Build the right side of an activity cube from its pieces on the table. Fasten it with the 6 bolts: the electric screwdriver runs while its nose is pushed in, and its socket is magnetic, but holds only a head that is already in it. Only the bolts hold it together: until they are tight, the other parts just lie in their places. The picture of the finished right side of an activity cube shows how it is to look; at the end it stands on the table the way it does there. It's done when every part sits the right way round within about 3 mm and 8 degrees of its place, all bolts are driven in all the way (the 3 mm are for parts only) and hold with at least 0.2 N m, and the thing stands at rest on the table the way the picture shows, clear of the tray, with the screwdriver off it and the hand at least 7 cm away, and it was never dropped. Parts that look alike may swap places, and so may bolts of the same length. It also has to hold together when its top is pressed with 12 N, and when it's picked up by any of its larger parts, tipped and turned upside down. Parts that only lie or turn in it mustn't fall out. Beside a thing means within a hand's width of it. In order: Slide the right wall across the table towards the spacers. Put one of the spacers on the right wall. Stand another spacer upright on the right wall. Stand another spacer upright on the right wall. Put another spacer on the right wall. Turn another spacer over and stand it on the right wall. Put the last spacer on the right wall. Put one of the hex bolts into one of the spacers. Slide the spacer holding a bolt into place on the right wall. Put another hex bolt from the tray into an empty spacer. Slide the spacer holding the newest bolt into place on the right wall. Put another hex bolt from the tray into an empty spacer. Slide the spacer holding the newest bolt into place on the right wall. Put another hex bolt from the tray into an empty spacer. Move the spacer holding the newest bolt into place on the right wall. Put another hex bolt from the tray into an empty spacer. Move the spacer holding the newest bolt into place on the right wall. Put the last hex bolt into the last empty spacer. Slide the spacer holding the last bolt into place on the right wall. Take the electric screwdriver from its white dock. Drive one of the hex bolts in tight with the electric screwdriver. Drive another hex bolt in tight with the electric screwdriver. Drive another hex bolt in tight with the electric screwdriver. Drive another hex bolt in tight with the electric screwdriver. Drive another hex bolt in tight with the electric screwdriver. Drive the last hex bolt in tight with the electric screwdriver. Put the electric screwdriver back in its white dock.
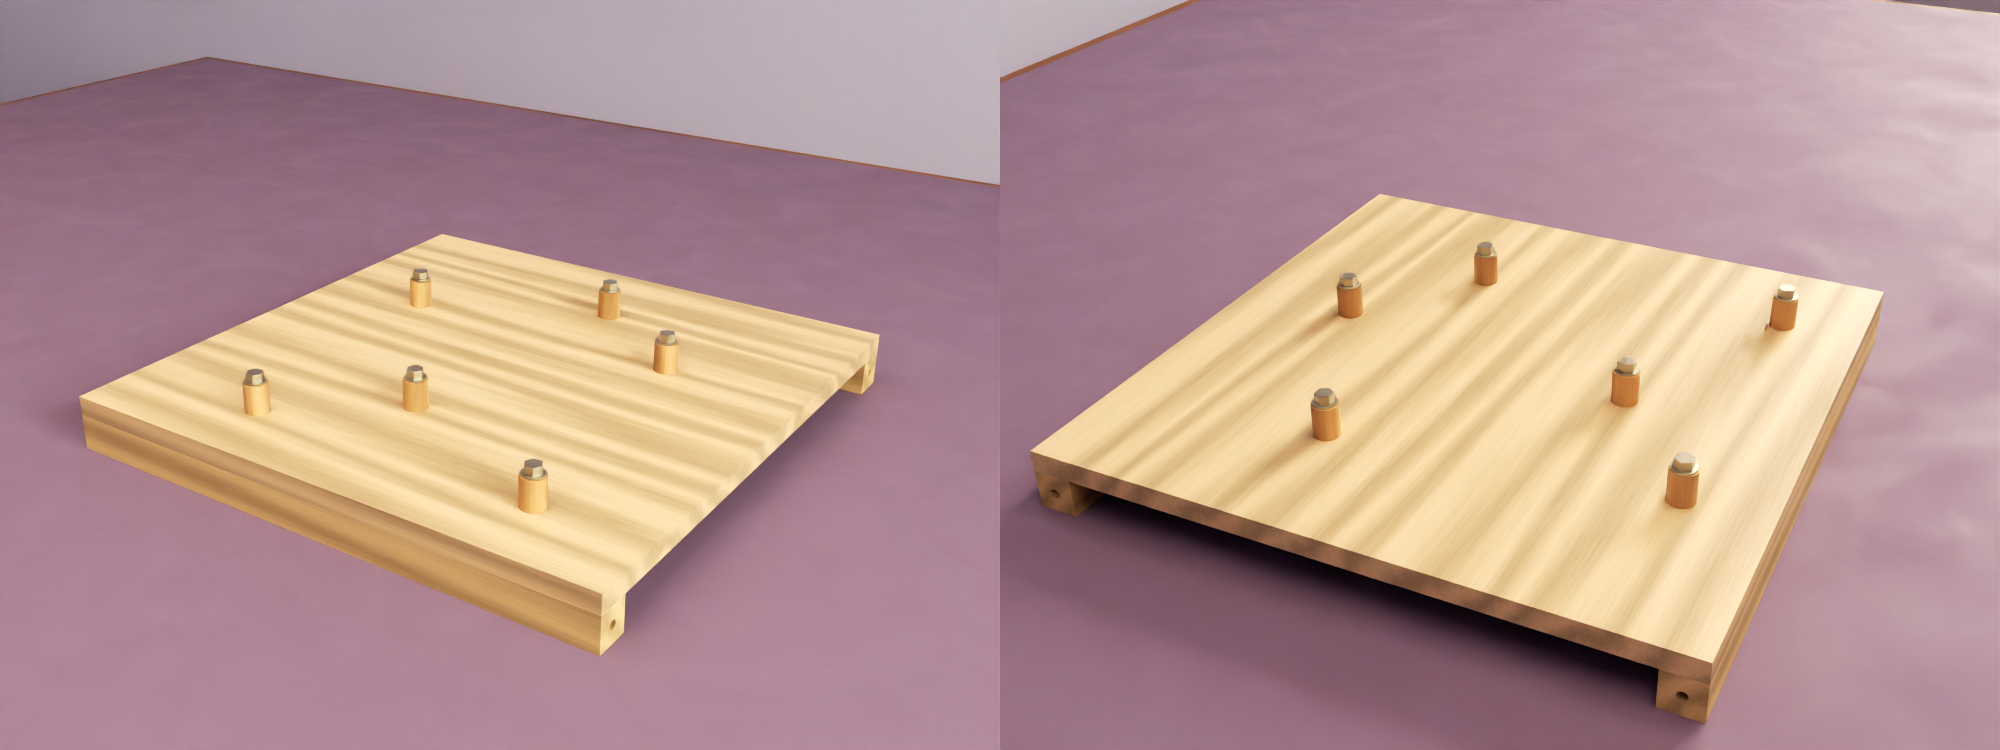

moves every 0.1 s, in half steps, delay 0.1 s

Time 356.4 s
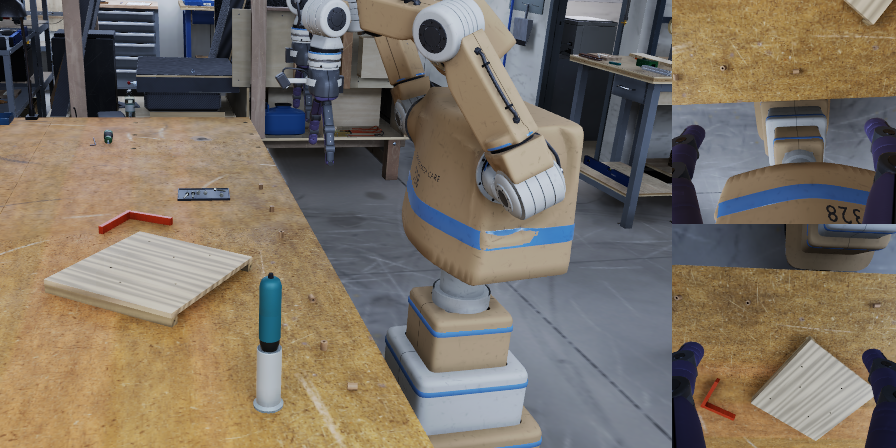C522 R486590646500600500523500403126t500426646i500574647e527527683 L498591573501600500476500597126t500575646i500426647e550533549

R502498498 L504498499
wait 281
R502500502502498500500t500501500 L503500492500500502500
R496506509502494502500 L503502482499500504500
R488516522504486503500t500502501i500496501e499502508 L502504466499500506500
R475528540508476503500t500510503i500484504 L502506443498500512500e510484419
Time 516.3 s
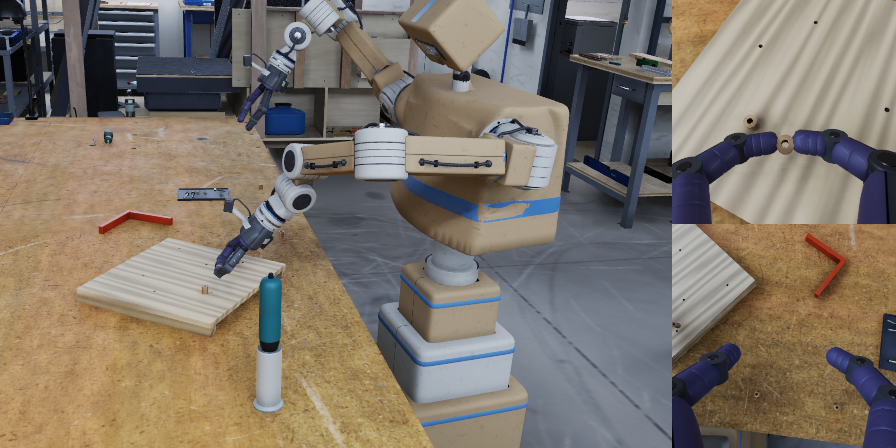C522 R448605684450585484470500595070t500456646i500543647e504546747 L443660587434575497496500600008t500514630i500489630e516585551

B510468470
B506484485
hold
hold
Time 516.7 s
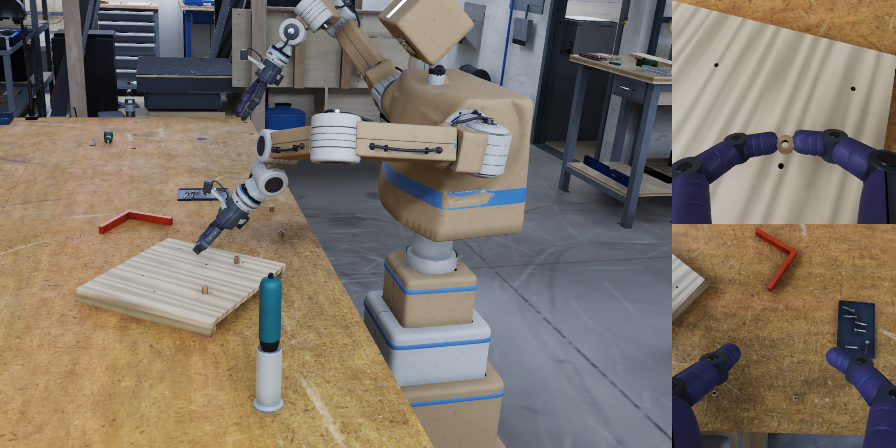C522 R445605702449585487477501597070t500456646i500543647e504546757 L433660606434575502502500600008t500514630i500489630e507585560

hold
hold
hold
hold
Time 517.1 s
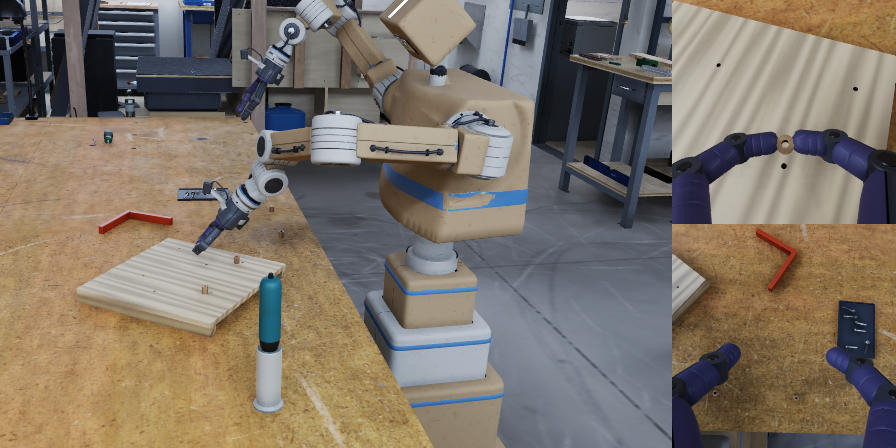C522 R445605701449585488477500597070t500456646i500543647e504546758 L433659606434575502502500600008t500514630i500489630e506585561

hold
hold
hold
hold
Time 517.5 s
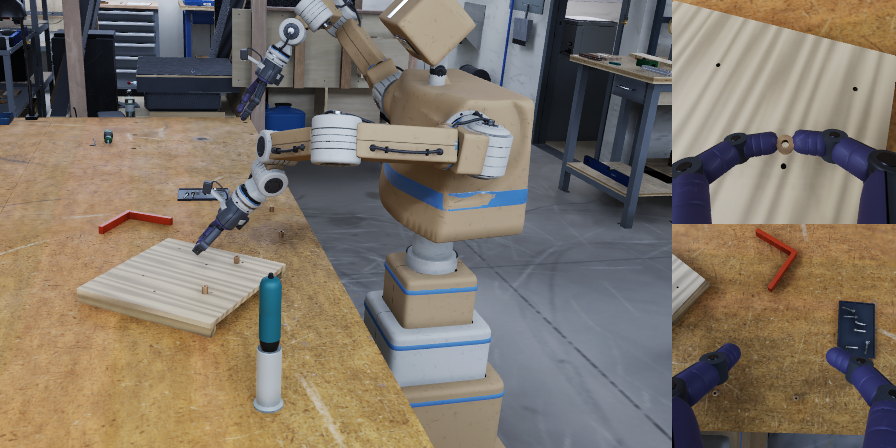C522 R445605701449585488477500597070t500456646i500543647e504546758 L433660605434575502502500600008t500514630i500489630e507585561

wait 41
L505502493
L506508487
L506518489502500498500
L503524494
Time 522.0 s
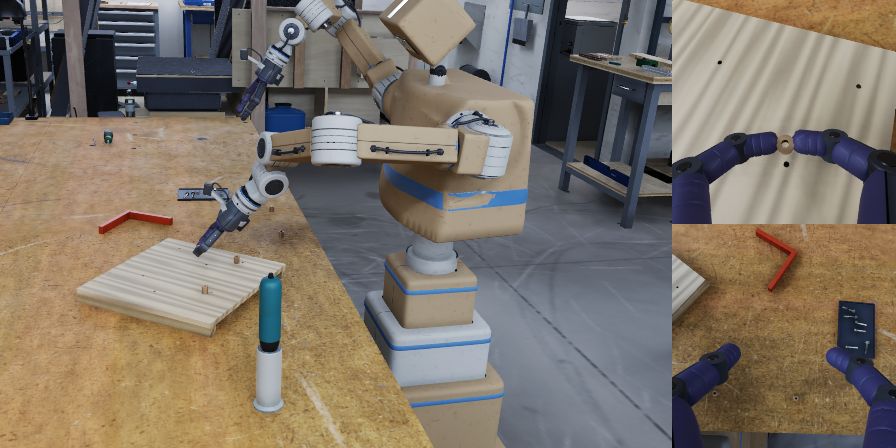C522 R445605701449585488477500597070t500456646i500543647e504546758 L434661604434575502502499600008t500514630i500489630e507586560

L502524498500500500500
L502518498
L502512498
L503508496t500498499i500504498
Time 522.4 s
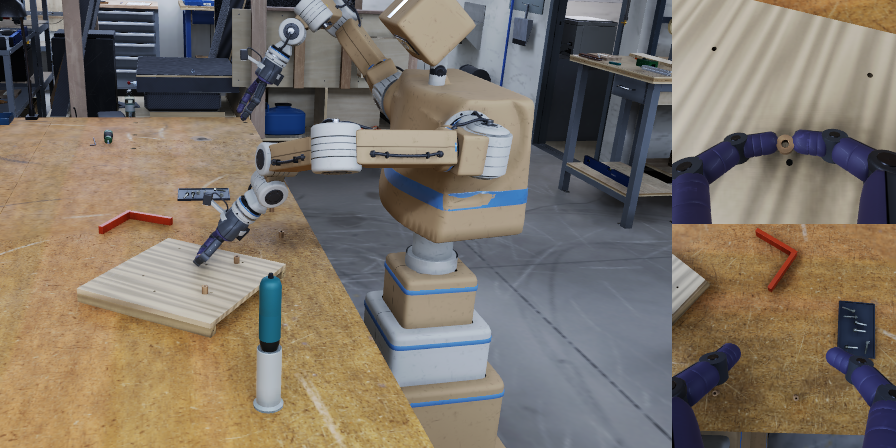C522 R445605701449585488477500597070t500456646i500543647e504546758 L434666603434575502502499600008t500514630i500489630e507589560

L502502498t500499499i500501499
Lt500501500i500499500
Lt500503500i500497500
Lt500505500i500495500
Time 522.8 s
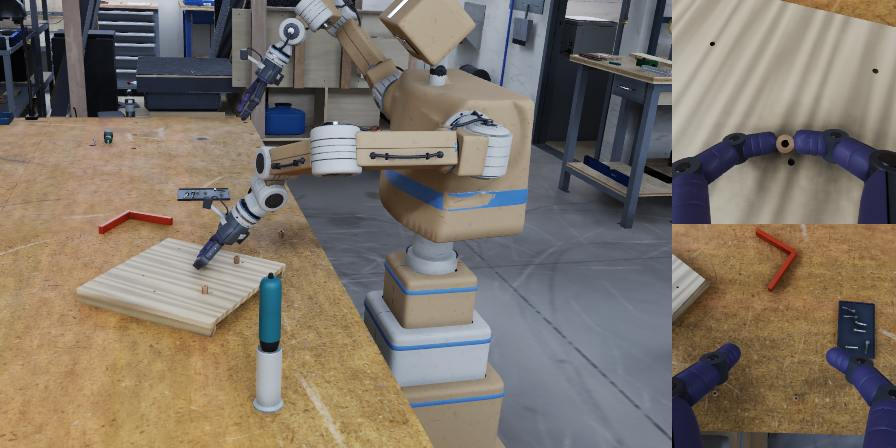C522 R445605701449585488477500597070t500456646i500543647e504546758 L434667603434575502502499600011t500515630i500487630e507589560

Lt500506500i500493500
Lt500503500
Li500497501
hold
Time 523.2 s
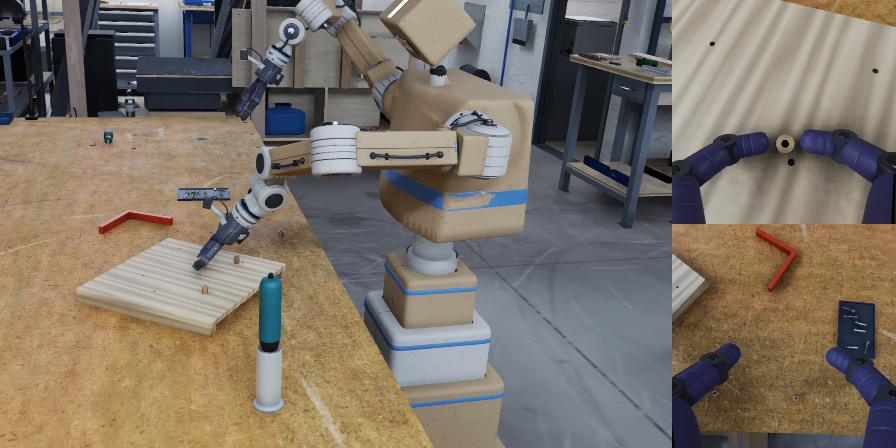C522 R445605701449585488477500597070t500456646i500543647e504546758 L434667603434575502502499600023t500520630i500481631e507590560

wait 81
Rt500499501i500501500
Rt500493502i500507501
Rt500485503i500518502
Rt500476500i500526500
Rt500478498i500523498
Rt500487498i500514498
